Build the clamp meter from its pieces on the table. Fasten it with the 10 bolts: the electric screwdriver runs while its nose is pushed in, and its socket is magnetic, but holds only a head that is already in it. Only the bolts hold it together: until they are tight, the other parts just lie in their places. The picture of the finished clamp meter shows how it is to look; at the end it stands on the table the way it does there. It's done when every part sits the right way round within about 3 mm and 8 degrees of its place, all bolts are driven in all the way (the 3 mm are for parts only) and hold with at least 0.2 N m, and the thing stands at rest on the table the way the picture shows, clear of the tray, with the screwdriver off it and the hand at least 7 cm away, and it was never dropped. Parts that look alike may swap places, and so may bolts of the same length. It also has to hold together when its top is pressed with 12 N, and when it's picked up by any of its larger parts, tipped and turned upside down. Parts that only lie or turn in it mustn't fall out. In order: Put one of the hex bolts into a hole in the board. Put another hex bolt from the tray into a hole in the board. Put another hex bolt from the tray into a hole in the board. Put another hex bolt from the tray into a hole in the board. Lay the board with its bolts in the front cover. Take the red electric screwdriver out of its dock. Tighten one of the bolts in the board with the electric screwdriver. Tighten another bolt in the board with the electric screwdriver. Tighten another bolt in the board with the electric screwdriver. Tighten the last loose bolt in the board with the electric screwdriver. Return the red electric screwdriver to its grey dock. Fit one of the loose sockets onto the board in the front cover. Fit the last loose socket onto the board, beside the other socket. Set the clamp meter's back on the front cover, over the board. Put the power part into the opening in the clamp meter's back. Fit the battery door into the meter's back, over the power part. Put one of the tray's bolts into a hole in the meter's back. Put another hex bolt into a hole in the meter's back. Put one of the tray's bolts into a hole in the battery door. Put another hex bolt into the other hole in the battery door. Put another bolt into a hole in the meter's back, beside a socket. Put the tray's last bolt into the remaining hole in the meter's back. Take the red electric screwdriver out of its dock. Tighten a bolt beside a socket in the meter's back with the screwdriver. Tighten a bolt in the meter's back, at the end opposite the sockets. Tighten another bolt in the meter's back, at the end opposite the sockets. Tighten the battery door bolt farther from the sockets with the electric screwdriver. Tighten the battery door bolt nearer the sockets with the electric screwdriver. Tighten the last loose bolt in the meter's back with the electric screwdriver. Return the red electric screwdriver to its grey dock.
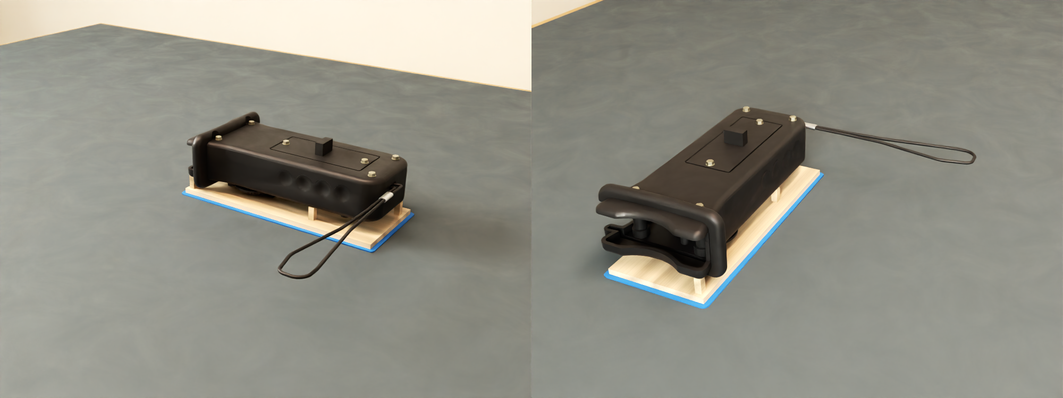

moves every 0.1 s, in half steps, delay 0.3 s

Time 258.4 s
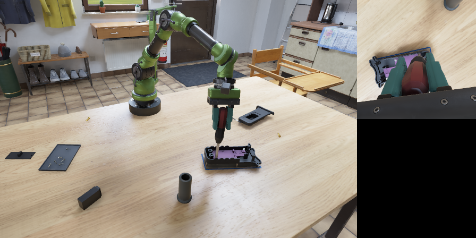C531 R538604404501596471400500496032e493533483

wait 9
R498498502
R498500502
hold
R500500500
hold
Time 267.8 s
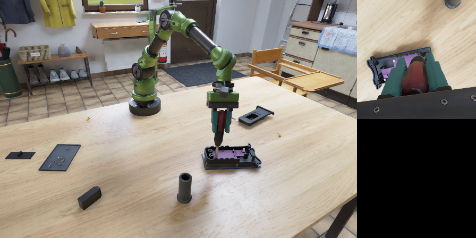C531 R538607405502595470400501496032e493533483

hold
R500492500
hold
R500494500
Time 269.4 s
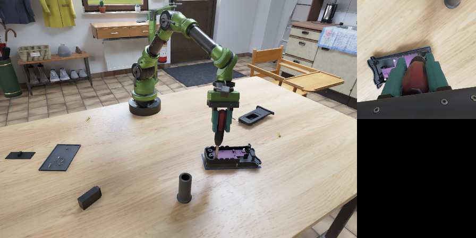C531 R538607405501596471400500496032e494533483

R500508500
R500508500
R500508500
hold
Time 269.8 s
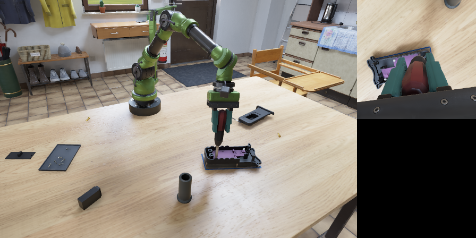C531 R538607405501596471400500496032e493533483

R500510500
hold
hold
hold
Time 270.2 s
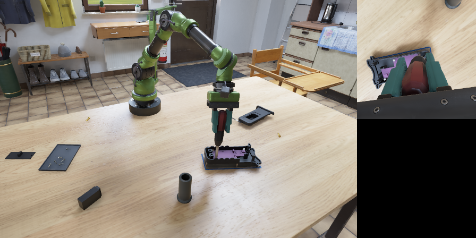C531 R538607405501596471400500495032e493533483

R500510500
hold
R500510500
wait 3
R500510500
hold
R500512500
hold
hold
R498512500
hold
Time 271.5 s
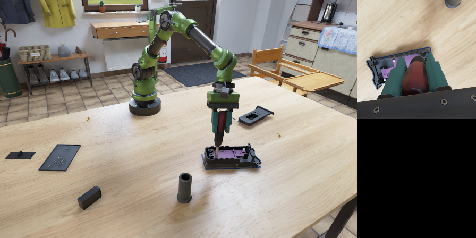C531 R538608405501596471400500496032e494533483

R500512500
hold
R500514500
Re509504503
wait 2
R500516500
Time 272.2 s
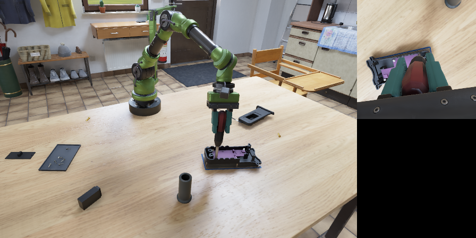C531 R538608405501596471400500496032e494533483

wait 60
R500512500
R500502500
R500494500
R500496500500494500500
R500486500500490500500
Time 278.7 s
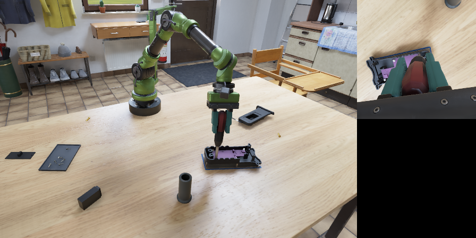C531 R538608405501596471400500496032e494534483

R502448500
R508428501
R517460503
R531496505502502500500
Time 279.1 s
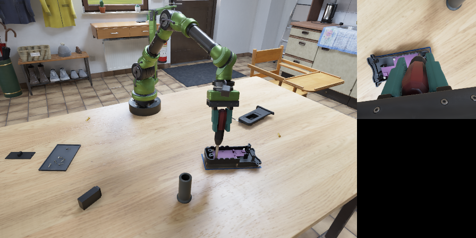C531 R538605405502596471400500492032e493533484

R546510507502504500500
R556512509500504500500
R558510509500504500500
R554510506500504498500
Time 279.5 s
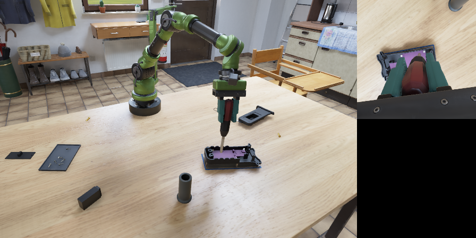C531 R543598405502596472400500493032e494533484

R541508504
R527504504502502500500
R512500502
hold
